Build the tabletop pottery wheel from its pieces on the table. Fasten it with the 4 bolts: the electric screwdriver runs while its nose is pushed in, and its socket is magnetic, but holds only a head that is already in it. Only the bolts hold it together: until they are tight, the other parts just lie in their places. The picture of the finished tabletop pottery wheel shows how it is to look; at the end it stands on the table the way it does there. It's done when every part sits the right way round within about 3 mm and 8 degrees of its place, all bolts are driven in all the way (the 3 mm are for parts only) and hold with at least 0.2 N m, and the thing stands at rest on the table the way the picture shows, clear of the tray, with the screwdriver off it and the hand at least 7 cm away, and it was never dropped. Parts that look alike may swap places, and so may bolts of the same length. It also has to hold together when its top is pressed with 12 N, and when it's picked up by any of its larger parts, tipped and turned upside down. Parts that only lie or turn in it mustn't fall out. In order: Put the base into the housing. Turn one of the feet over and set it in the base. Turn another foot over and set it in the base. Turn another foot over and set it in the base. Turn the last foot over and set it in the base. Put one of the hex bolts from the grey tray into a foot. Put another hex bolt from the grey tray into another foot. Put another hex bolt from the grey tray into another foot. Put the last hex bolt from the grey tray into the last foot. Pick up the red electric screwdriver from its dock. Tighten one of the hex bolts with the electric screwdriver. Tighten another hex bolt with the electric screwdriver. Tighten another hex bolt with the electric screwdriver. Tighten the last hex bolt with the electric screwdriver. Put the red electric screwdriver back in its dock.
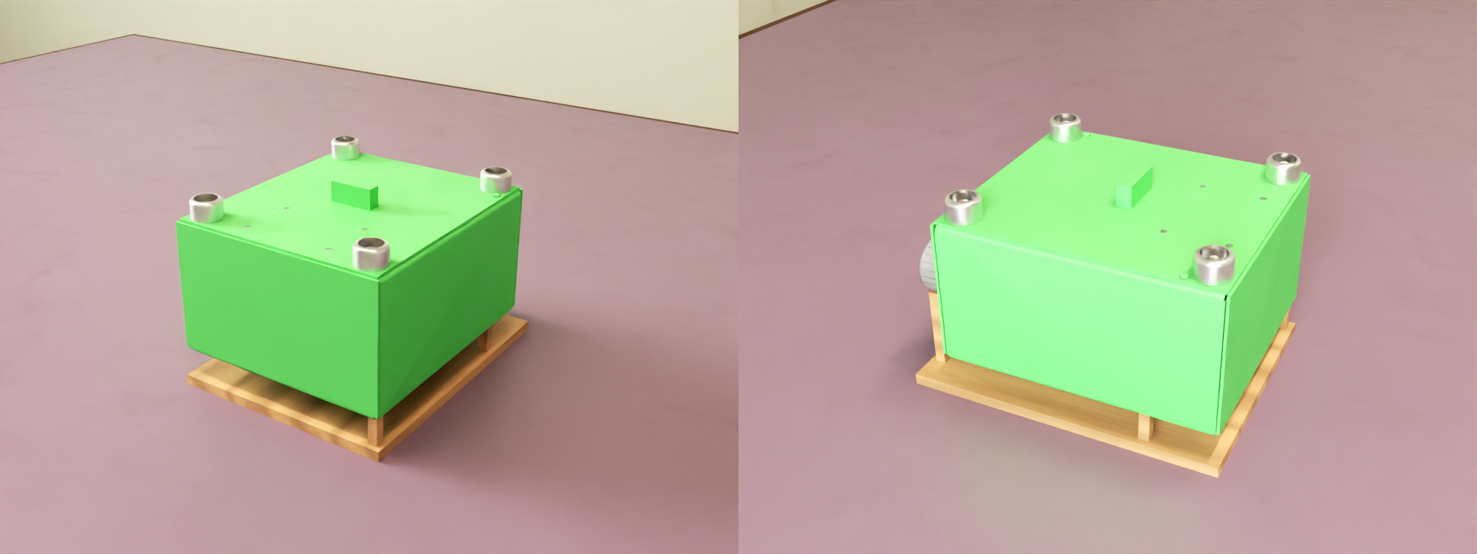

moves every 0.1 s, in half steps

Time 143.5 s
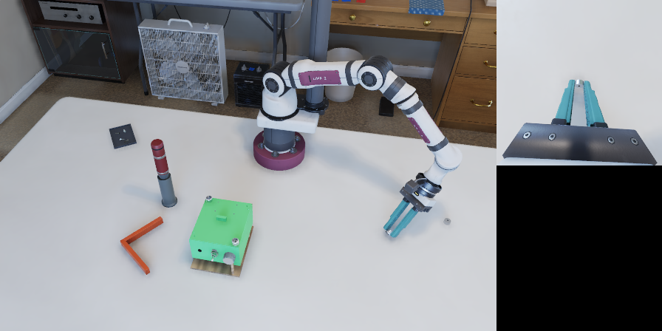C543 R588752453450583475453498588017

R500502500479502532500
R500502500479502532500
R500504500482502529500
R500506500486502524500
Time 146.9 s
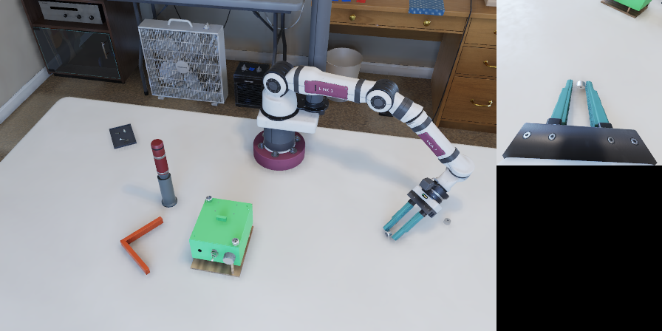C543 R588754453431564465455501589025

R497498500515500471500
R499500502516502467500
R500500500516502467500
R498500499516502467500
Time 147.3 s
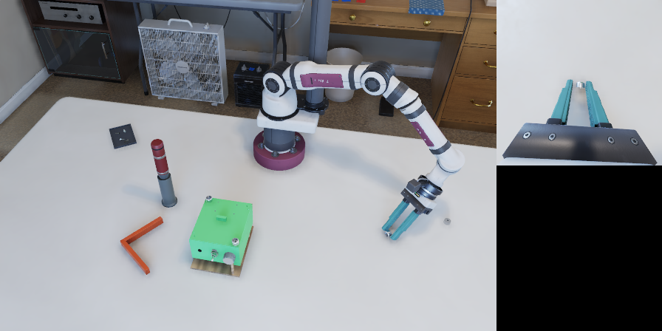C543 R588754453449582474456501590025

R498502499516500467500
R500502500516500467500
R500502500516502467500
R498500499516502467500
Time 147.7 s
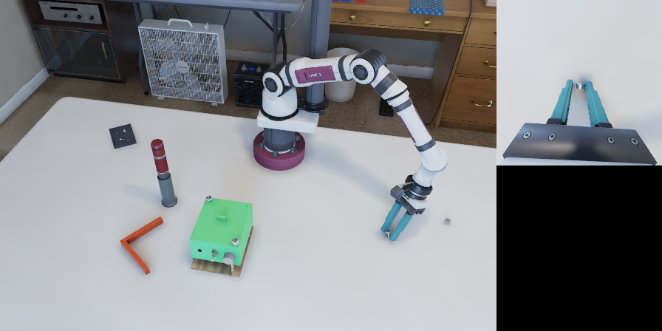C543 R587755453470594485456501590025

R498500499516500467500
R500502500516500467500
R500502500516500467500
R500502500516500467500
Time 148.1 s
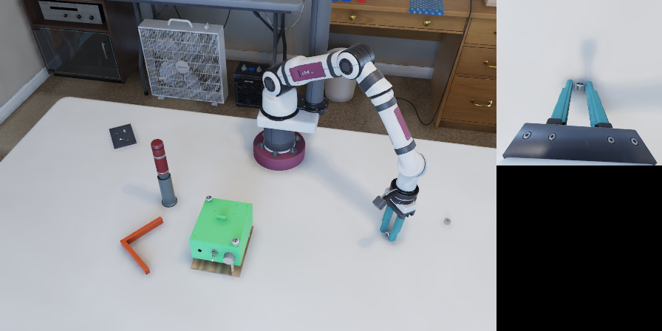C543 R587755453495600497456501590025

R501500498516500467500
R500500500516502467500
R498498499516502467500
R498500499515500468500
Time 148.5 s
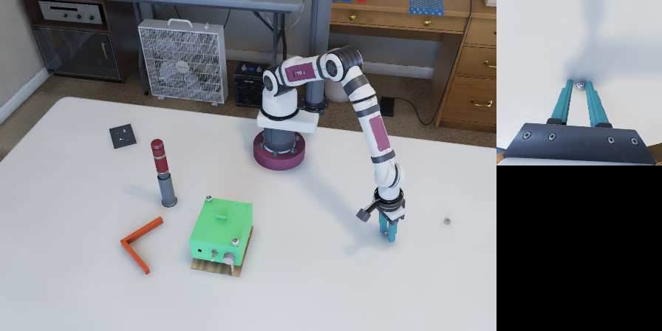C543 R587755453519598509457500590025

R500502500513500474500
R500502500509500482500
R500504500506500489500
hold
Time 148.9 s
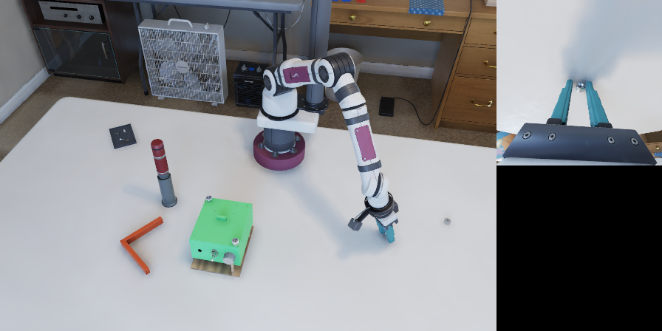C543 R587756453530594514457500590025

hold
hold
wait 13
R500500503
R499498504
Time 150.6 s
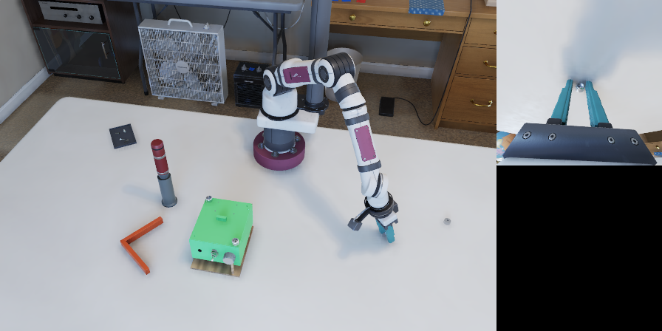C543 R587756453530594514457500590025

R499498504
hold
hold
R500500500500500500488
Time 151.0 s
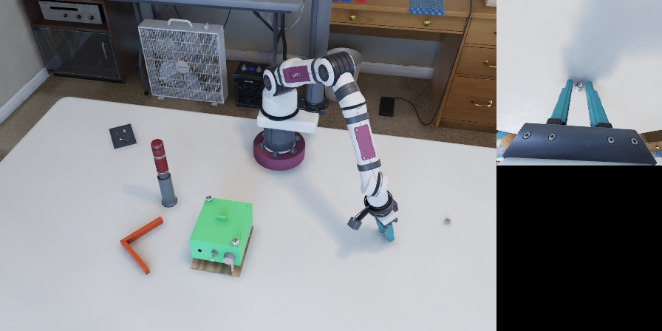C543 R587756454530594514457500590025

hold
hold
R498500499500500500493
hold
R500500500
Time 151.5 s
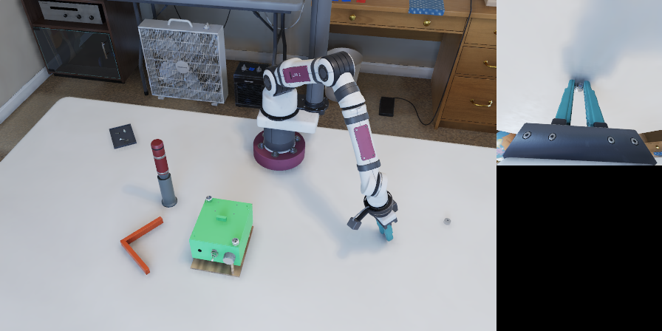C543 R587756454530594514457500590017

hold
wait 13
R497492500
R493478502499500502500
R478468502497502510500
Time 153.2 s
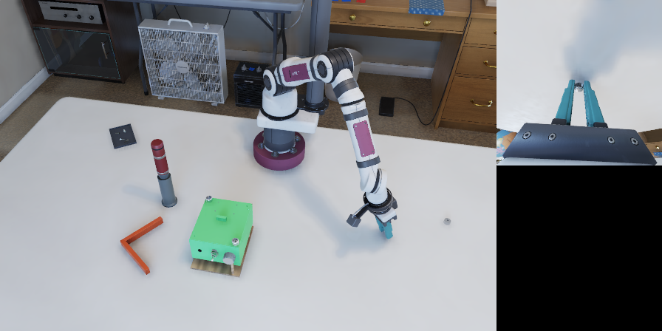C543 R586753454529595513458500591017

R455464502497506523500
R436464503496508530500
R427466505495508535500
R421470506494510539500
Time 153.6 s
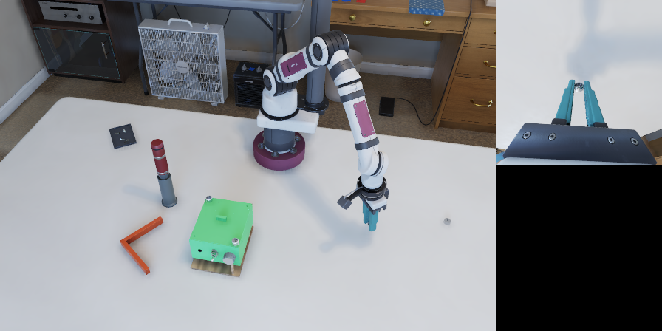C543 R572745454509599508464496593017

R418472506493510541500
R420472507493510541500
R421472509494510539500
R421472506494510539500
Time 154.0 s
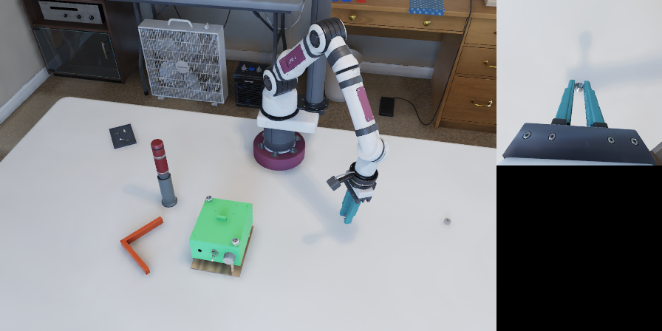C543 R555739456483598503472492596017

R419474504496510540500
R418476503495510542500
R421478506493508541500
R423478507493508541500
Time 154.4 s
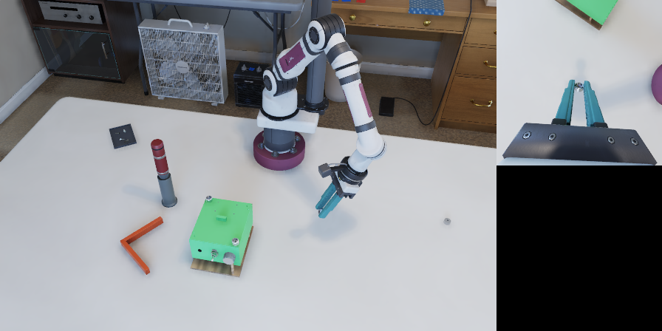C543 R538734457457590501481490598017

R421476509493510541500
R421476509493510541500
R420478507494510539500
R420480507494510539500
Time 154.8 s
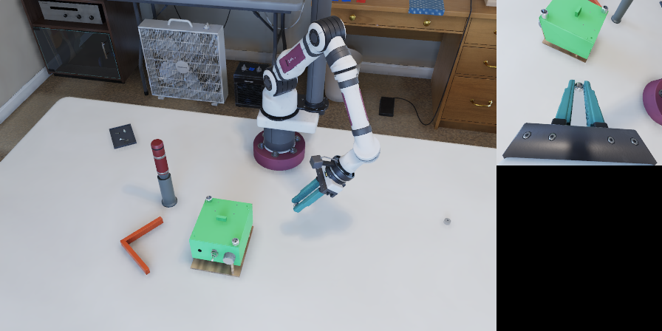C543 R521729458434575501491491599017

R418480509491510539500
R418482509491510539500
R420484510494510539500
R421486509494508539500
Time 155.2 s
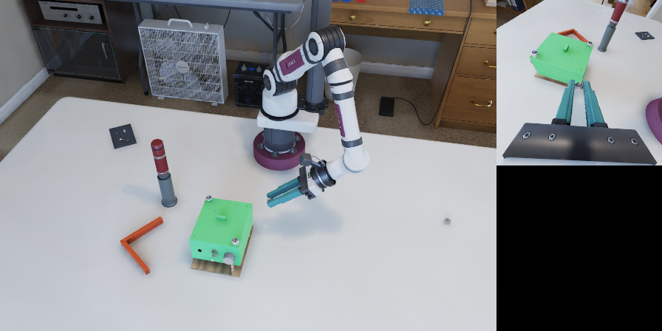C543 R506725460418557502499495600017

R425488507493508538500
R434494506494508533500
R448504504496506525500
R466514504497502516500
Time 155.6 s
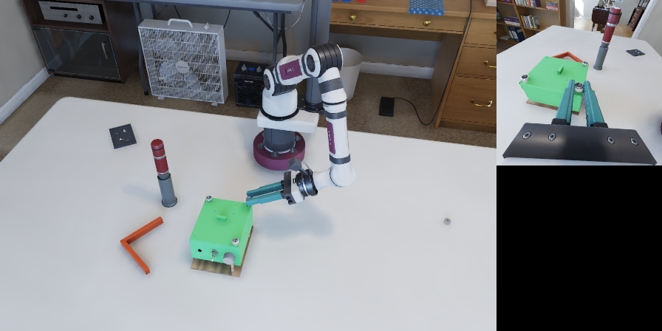C543 R491725461407536505506500600017

R486522502498500509500
R497518500
R500510500
R500506500
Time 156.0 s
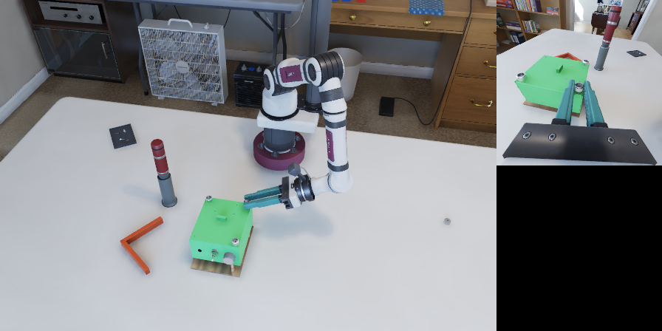C543 R490728461406534505505501600017

hold
R501500498
hold
R500500500
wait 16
R500502500
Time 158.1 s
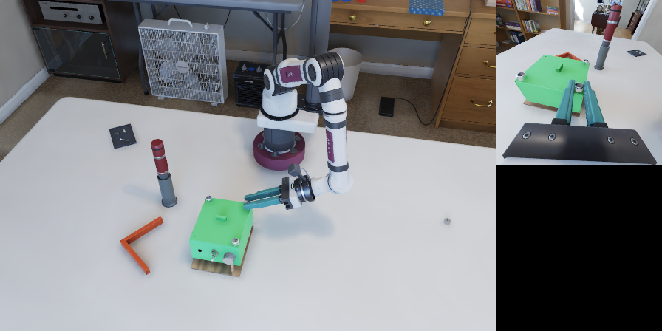C543 R490728461406534505505501600017

R500506500
hold
hold
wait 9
R500500500500500500514
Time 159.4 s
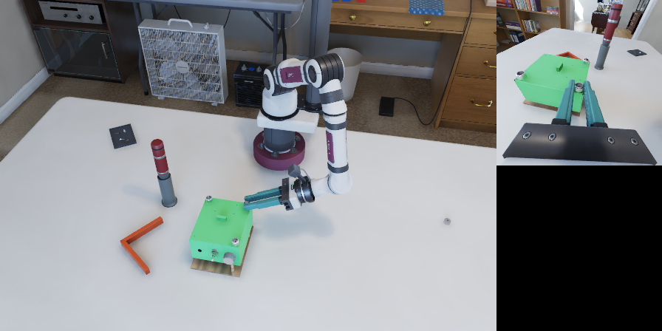C543 R490729461406534505505501600017

R500500500500500500511
hold
hold
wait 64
R500498500
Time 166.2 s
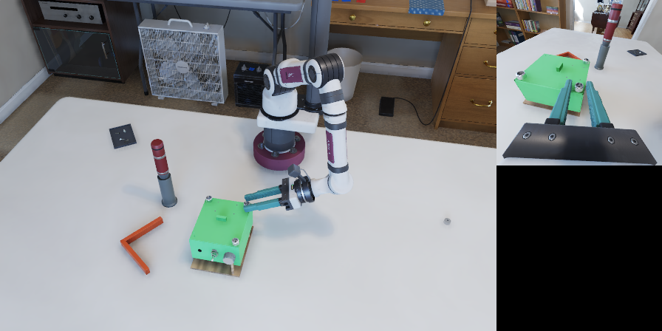C543 R490729461406534505505501600028

R500486500
R506474499500500497500
R532476502500500487500
R560486505500498477500
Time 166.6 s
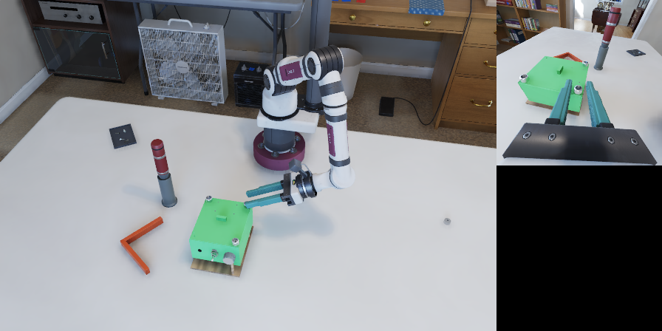C543 R493725461408538505505501600028

R582496504501498470500
R594502501502498466500
R601506499502498463500
R602510500501498460500
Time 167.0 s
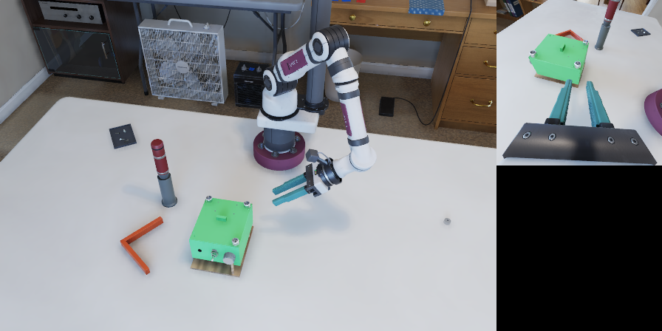C543 R512725462419559503503499600028

R602512500501498460500
R601514502501500460500
R600516501501500460500
R600516501501498460500
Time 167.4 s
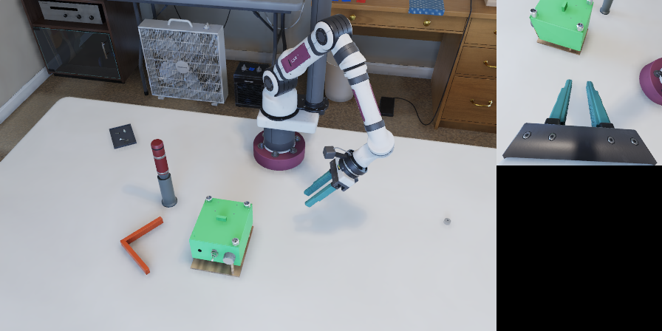C543 R531727462436577503502498600028

R600514501501498460500
R601514502501498460500
R602516500501498460500
R602518500501498460500
